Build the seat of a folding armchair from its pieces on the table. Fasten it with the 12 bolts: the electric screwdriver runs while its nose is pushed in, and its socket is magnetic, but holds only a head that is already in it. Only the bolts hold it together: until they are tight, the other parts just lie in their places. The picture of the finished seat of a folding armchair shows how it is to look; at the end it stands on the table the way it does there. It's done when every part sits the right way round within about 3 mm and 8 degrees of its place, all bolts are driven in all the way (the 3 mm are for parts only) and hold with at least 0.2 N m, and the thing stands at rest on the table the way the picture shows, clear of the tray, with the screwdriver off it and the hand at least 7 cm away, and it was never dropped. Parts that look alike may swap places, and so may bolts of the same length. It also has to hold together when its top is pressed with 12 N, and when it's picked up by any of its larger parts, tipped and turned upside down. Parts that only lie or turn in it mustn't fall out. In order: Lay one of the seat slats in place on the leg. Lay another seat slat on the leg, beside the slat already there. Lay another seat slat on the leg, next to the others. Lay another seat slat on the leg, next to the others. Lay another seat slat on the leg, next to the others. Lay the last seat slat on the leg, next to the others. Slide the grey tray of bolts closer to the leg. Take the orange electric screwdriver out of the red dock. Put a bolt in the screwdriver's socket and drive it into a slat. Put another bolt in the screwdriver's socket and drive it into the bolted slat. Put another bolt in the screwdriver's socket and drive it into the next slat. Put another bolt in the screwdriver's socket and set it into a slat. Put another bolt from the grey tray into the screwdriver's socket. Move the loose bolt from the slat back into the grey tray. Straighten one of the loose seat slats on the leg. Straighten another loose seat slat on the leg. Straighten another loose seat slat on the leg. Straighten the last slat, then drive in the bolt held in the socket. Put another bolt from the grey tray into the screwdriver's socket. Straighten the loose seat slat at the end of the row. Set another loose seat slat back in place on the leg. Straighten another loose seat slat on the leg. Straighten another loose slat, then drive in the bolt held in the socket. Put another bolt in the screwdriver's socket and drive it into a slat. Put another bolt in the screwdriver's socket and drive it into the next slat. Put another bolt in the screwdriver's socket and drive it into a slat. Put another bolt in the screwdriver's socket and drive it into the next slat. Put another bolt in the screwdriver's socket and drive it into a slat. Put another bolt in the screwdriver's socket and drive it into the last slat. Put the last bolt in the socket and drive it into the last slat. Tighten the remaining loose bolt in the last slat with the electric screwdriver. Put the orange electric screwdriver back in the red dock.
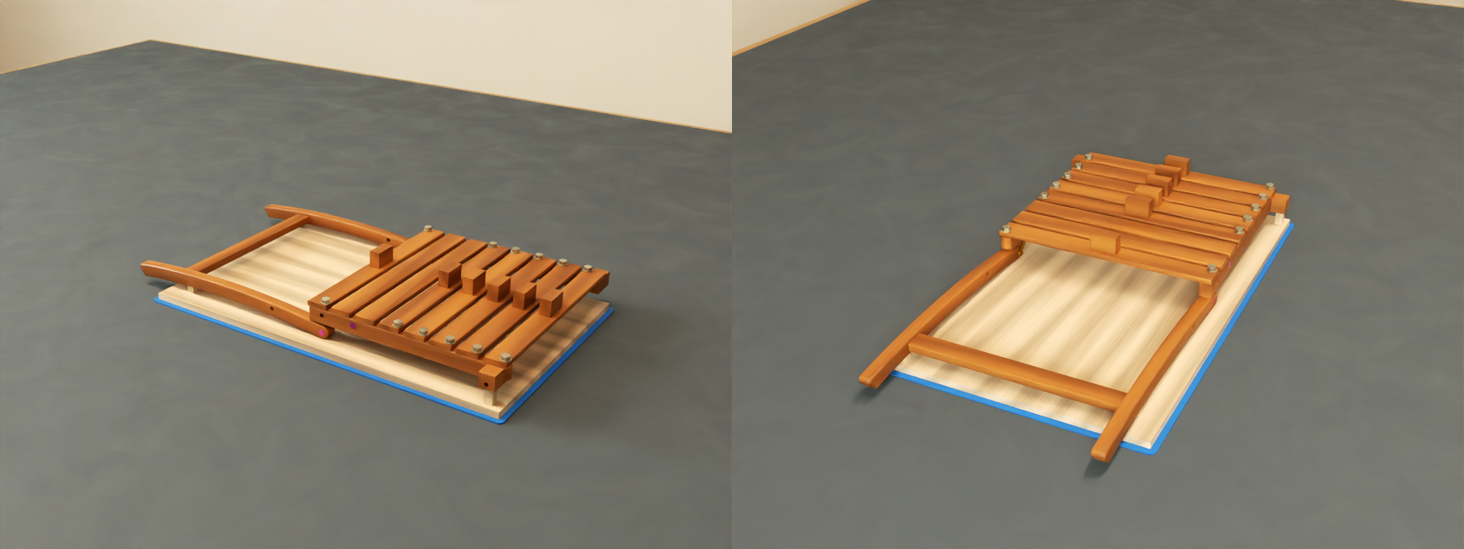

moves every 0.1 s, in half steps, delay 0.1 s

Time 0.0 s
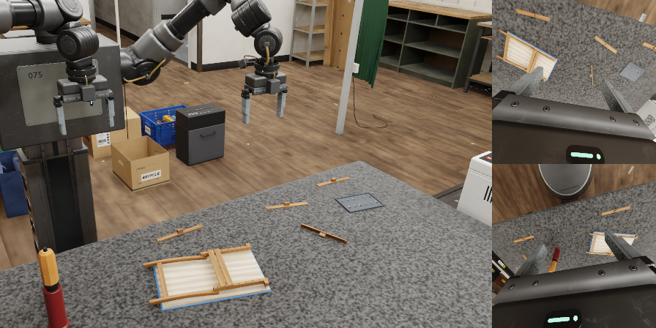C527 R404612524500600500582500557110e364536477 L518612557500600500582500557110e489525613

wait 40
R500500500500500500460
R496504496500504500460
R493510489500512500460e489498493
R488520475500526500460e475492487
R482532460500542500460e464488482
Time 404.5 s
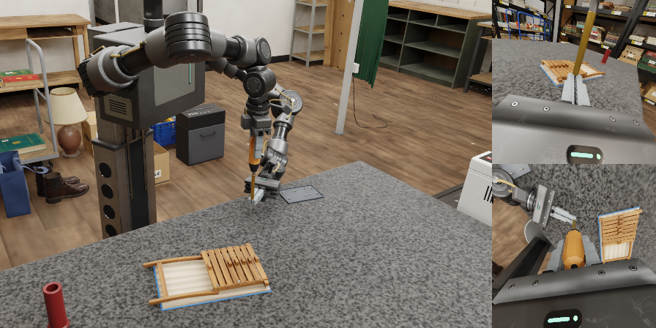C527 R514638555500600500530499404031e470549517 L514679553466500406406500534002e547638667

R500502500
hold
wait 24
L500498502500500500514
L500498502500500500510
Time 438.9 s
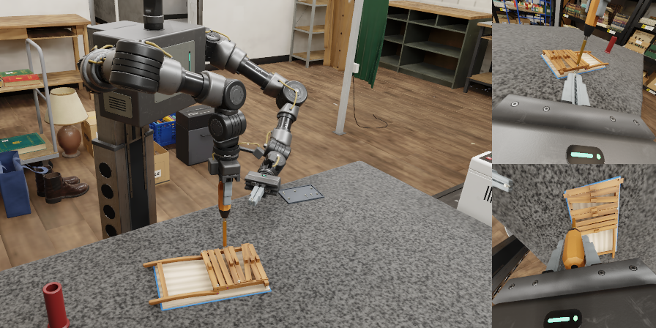C527 R494656517500600500530500404031e446561490 L514680554466516407406500534002e550629666

R500498504
R496498504
R496498502
R498498498
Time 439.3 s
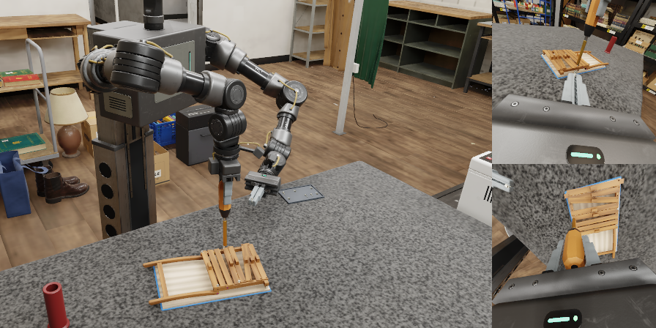C527 R494656518500600500530500404031e446561490 L514680554466516407406500534002e550629666

R502498496
hold
R504498500
R504498502
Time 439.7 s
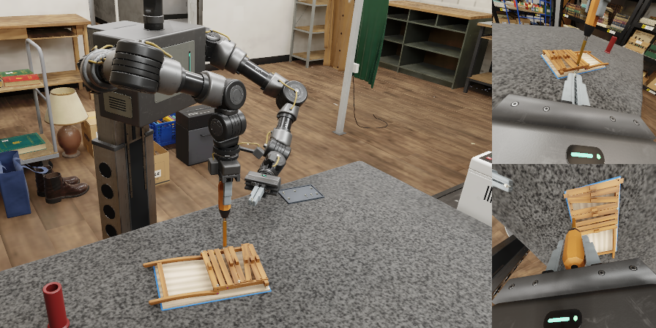C527 R494656517500600500530500404031e446561490 L514680554466516407406500534002e550629666

R502500504
R499500506
R498498504
hold
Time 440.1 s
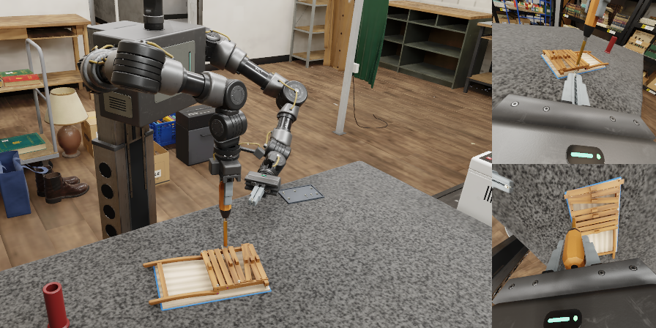C527 R494656518500600500530500404031e446561490 L514680554466516407406500534002e550629666

hold
R500498498
hold
hold
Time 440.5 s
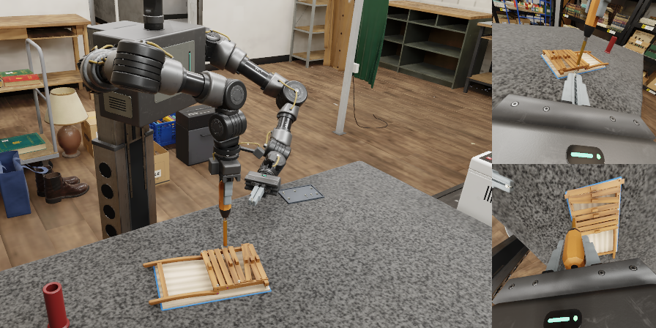C527 R494656518500600500530500404031e446561490 L514680554466516407406500534002e550629666

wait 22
R500498500
hold
hold
R500496500
R500494500
R500492500
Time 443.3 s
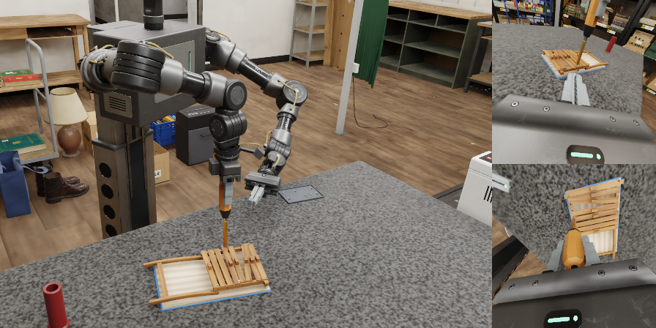C527 R494656517500600500530500404031e446561490 L514680554466516407406500534002e550629666

hold
R500494500
R500496498
R500496498
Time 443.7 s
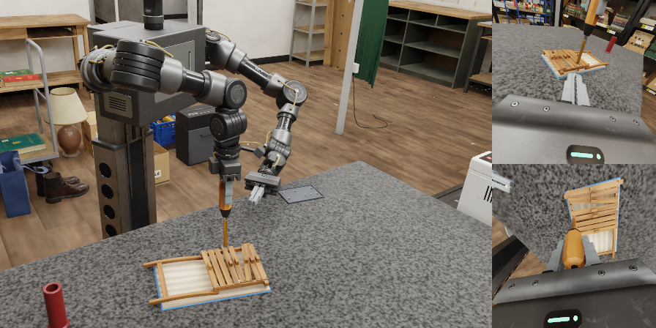C527 R494656517500600500530500404031e446560490 L514680554466516407406500534002e550629666

hold
R498498500
R498498502
R496498504
hold
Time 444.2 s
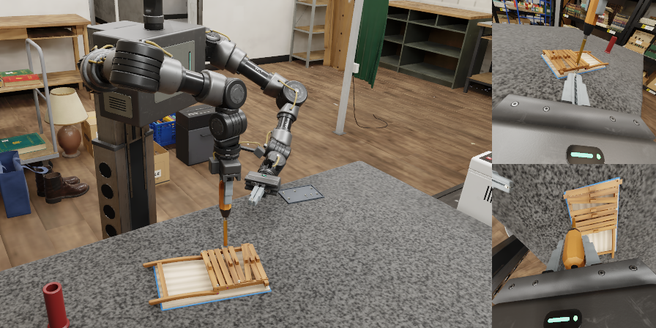C527 R494655517500600500530500404031e446560490 L514680554466516407406500534002e550629666

hold
R500496504
hold
hold
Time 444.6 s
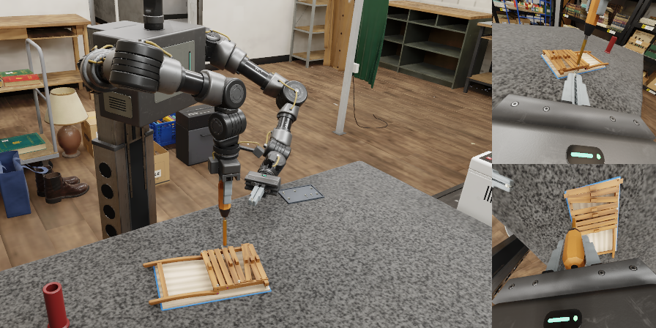C527 R494655517500600500529500404031e446560490 L514680554466516407406500534002e550629666

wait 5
R502496498
R503494492
R505494486
R506492484
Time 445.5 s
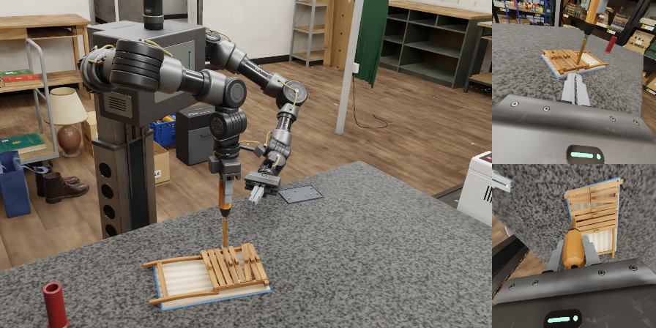C527 R494655517500600500530500404031e446560490 L514680554466516407406500534002e550629666

R505492486
hold
hold
hold
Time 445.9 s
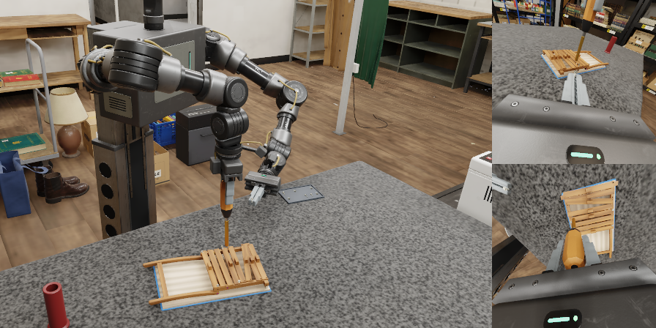C527 R495654515500600500529500404031e445560490 L514680554466516407406500534002e550629666

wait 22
R500498502
R495500506
R491502509
R489504511
R489504513
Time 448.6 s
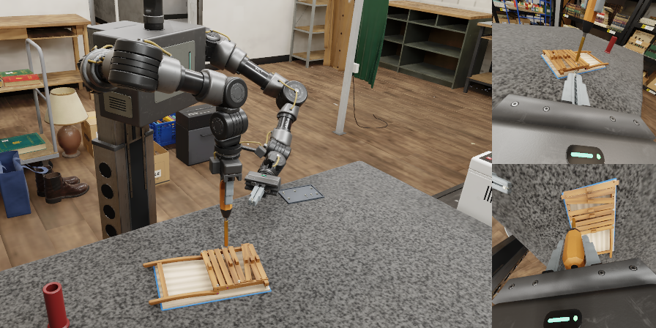C527 R494655516500600500530500404031e445560490 L514680554466516407406500534002e550629666

R493504509
R495504506
R500502500
R502498498
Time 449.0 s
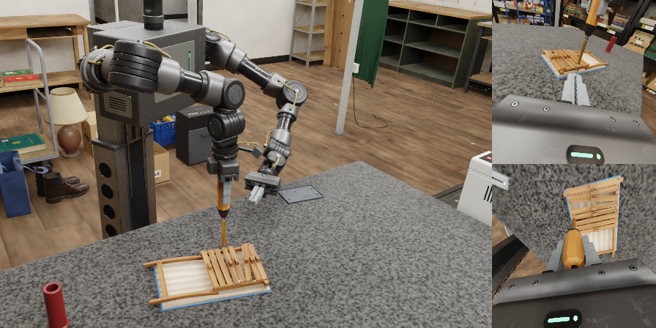C527 R493656517500600500530500404031e445561490 L514680554466516407406500534002e550629666

hold
R504498502
R502498504
R500496504
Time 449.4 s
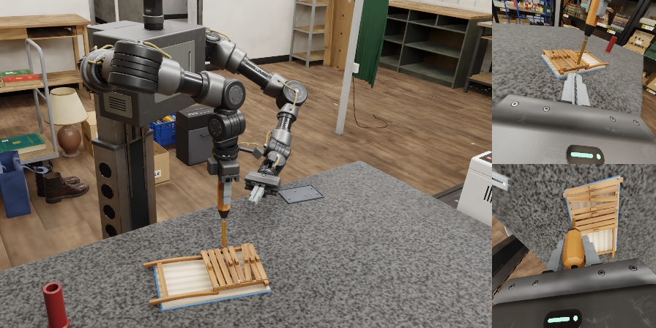C527 R494656517500600500530500404031e446561490 L514680554466516407406500534002e550629666

R496496502
hold
R496498500
R498498498
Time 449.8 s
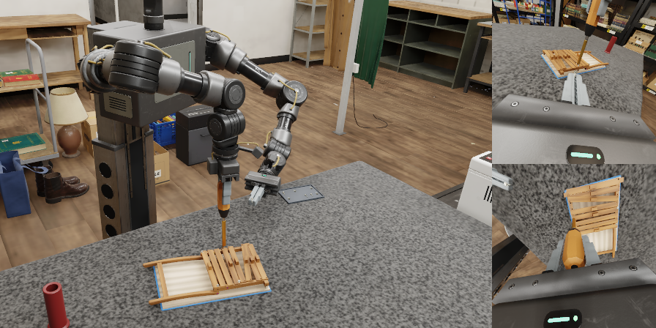C527 R493656517500600500530500404031e445561490 L514680554466516407406500534002e550629666

R502498498
R504498500
R504498504
hold
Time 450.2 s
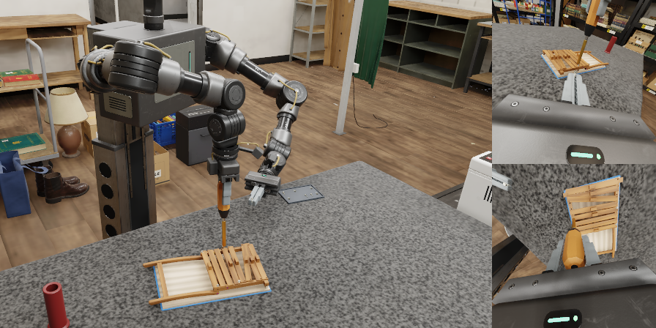C527 R493656517500600500530500404031e445561490 L514680554466516407406500534002e550629666

R498498504
R494500501
hold
R498498498
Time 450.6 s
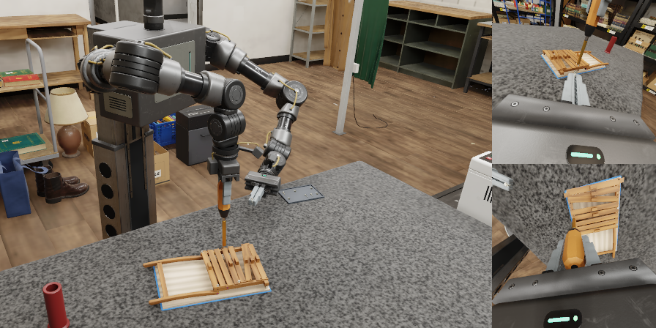C527 R493656517500600500530500404031e445561490 L514680554466516407406500534002e550629666

hold
R502498496
R504498498
R504498502
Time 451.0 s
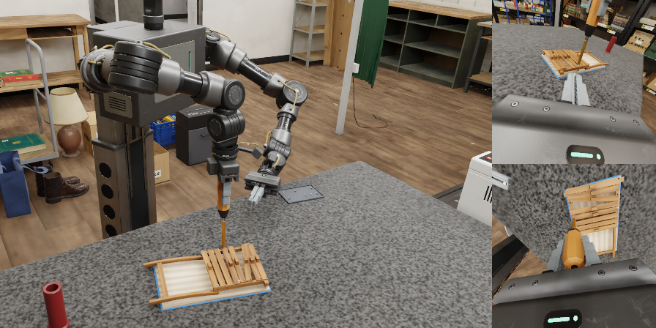C527 R493656517500600500529500404031e445561490 L514680554466516407406500534002e550629666

R499498506
hold
hold
R498500500
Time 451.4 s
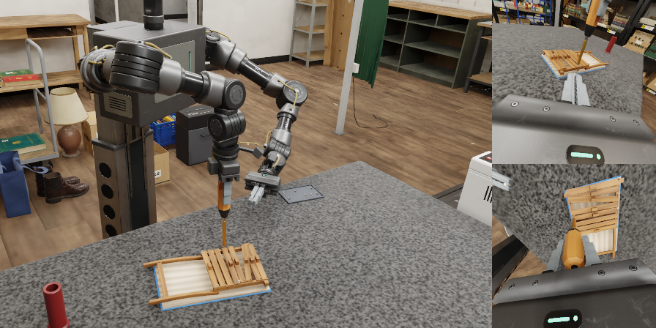C527 R493656517500600500530500404031e445561490 L514680554466516407406500534002e550629666

hold
R498500498
R500500498
hold
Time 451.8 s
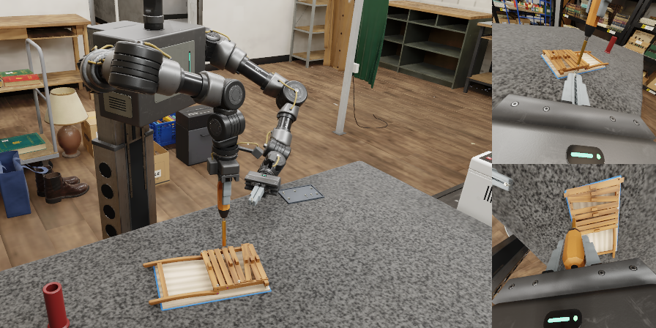C527 R493656517500600500530500404031e445561490 L514680554466516407406500534002e550629666

hold
hold
hold
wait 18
R500496500
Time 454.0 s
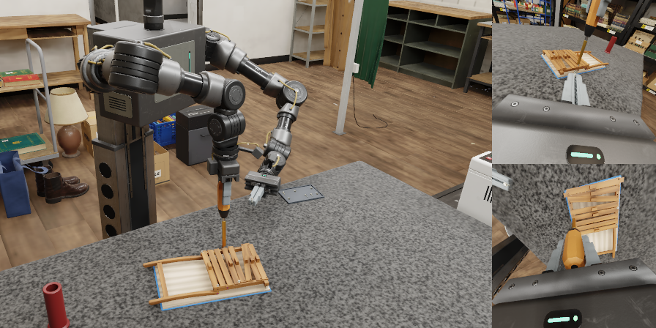C527 R493656517500600500530500404031e445561490 L514680554466516407406500534002e550629666

hold
hold
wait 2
R502498500
hold
